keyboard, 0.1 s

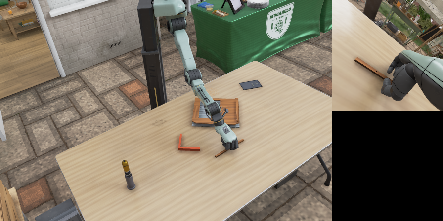R 251 1312 1232, 0 100 0, 55 0 -83, 9, tips 22 36 129, 24 76 131, 7 52 90, -14 48 80. Base. Camera 1331, -6 63 78, 100 10 0

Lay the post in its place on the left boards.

> d1 f6
